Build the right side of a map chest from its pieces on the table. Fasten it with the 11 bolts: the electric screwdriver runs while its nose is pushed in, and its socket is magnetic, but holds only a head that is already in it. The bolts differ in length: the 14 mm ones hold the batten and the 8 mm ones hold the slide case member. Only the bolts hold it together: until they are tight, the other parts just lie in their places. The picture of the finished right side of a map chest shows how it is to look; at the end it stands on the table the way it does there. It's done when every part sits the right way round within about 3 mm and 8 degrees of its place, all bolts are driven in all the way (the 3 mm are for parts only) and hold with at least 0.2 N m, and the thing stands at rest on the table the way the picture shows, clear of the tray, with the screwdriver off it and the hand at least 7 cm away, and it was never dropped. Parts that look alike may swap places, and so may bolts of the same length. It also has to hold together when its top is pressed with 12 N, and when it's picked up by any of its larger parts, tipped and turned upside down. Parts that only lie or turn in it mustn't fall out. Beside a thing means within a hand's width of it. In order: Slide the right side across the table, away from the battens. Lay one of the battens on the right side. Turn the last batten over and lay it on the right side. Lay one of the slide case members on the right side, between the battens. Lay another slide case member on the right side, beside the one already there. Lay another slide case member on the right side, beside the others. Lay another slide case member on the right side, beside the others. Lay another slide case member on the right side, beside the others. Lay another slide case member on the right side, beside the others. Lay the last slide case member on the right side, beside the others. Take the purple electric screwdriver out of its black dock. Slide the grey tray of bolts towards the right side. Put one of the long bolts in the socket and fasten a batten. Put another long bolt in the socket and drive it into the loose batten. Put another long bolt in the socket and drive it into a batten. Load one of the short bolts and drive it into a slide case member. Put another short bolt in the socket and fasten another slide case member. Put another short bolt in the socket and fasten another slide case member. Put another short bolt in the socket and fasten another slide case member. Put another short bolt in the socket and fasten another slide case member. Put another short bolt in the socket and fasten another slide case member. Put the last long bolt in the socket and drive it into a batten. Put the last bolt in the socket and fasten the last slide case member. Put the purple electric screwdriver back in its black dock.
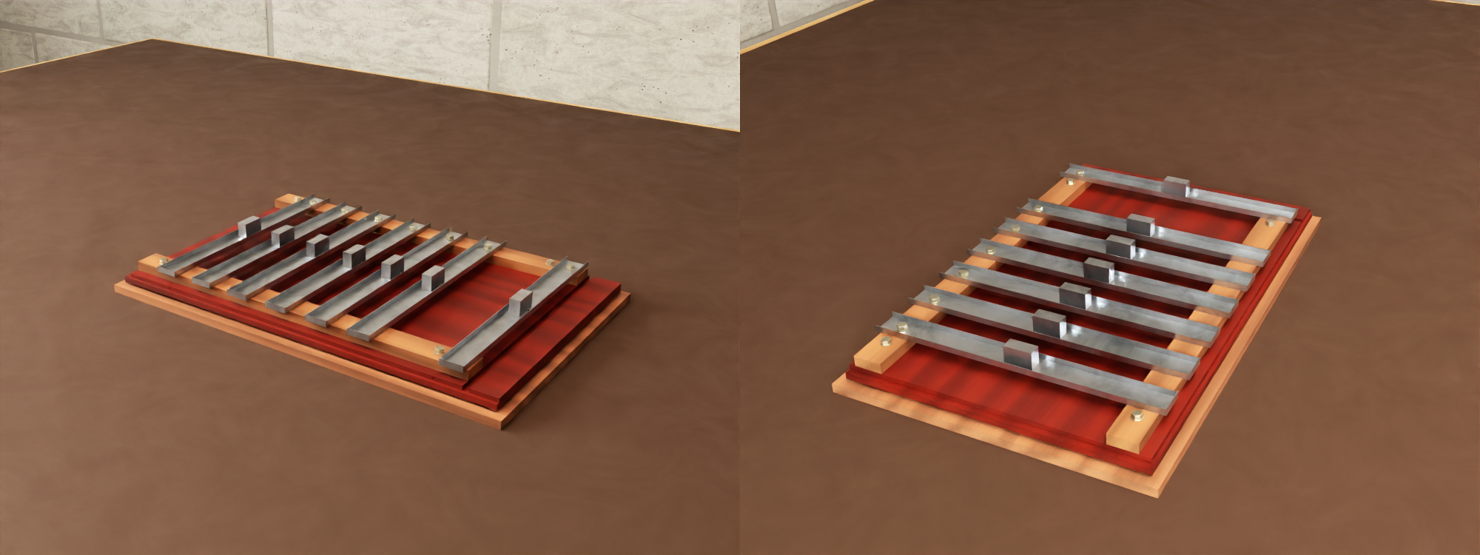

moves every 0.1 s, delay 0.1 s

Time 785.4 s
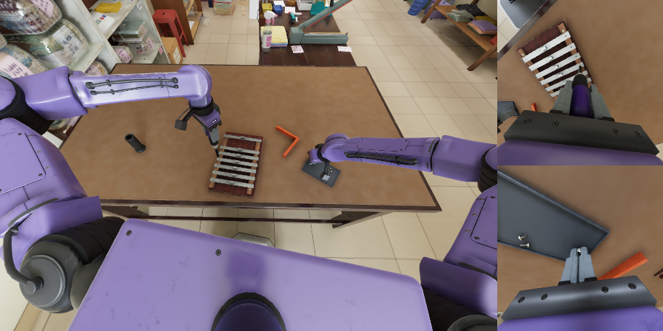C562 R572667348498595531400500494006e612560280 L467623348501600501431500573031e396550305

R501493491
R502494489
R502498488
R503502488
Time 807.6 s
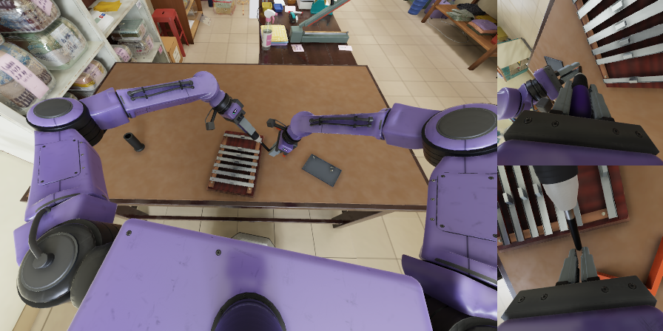C562 R526655352463593509524500597011e589556294 L502627358563576486450553568031e404569314

R506506499 L493491499501500501500
R506507499500500501495 L487488497501500504500
R500504498500499502500 L479486494502500508500
R491500496500498503500 L472485491502500511500
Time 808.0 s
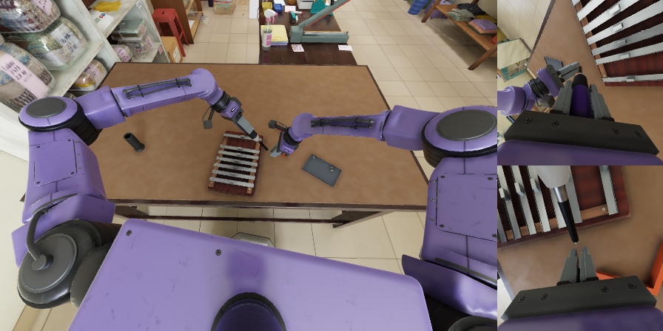C562 R527657352463593509524500597001e590557294 L500624358561578487449552569031e402568313

R478496492500495505500 L467486486503500515500
R466493488500493507500 L464486483504500519500
R453489482500490511500e498511503 L462488480505500521500
R444485478500489513500 L462489478506500522500e488480486
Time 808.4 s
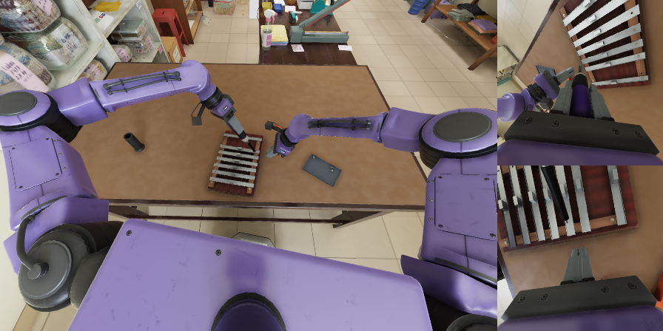C562 R520656349457590506518502598001e590558294 L489620354547588490441540570031e398561309

R438483477501488515500 L462492478506500523500
R436482477501487516500 L463494478505500523500
R438485479502488516500 L464496479505499522500
R442489480502489516500e491527505 L467498480505499521500
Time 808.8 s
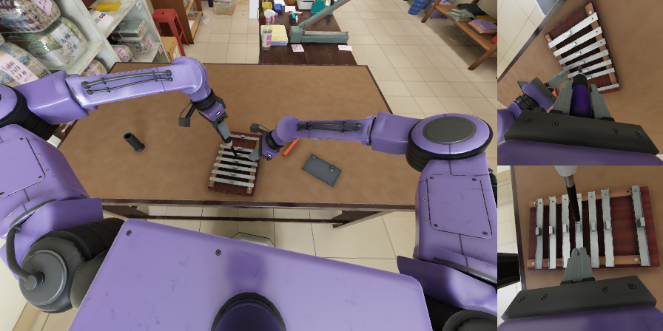C562 R500651342443582500504503600001e588562296 L477617347524597496434519572031e394555305

R451495483502491513500 L473501483504500518500
R462500486501493510500 L479503486503500514500
R476503491501496507500 L486505491502500509500
R487506495 L492506495501500506500
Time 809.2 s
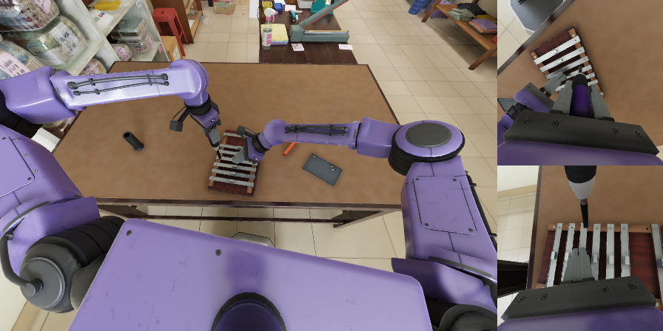C562 R485648337433574495494501600001e584568297 L469616342505600501431503572031e392550302

L496505497
R499503500
hold
hold
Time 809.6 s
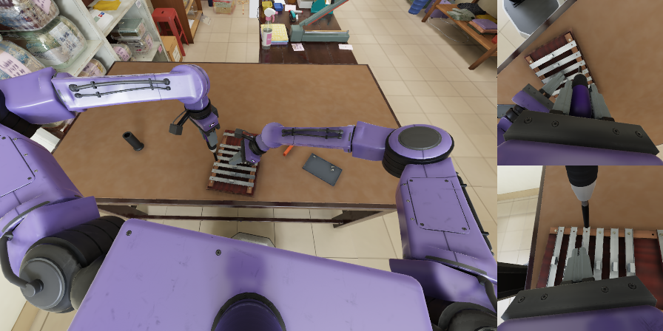C562 R483649336431572495493500600001e583571298 L467618341501600501431500573031e393549302

hold
L500499500
hold
hold
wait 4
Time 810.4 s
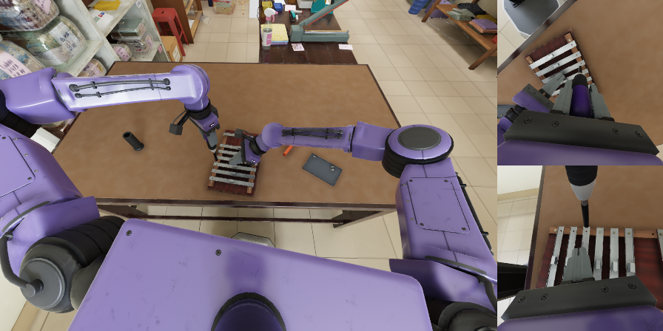C562 R483649336431572495493500600001e583572298 L467618341501600501431500573031e393549302

hold
hold
hold
hold
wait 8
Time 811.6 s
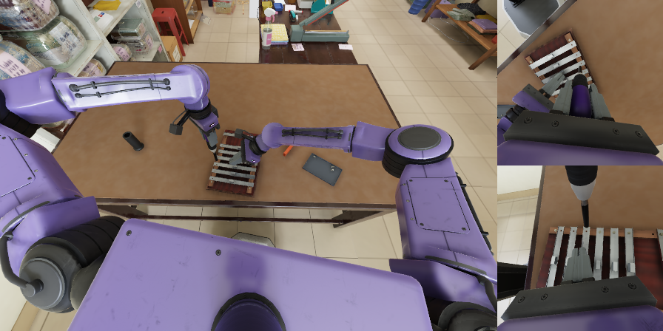C562 R483649336431572495493500600001e583571298 L467618341501600501431500573031e393549302

hold
hold
hold
hold
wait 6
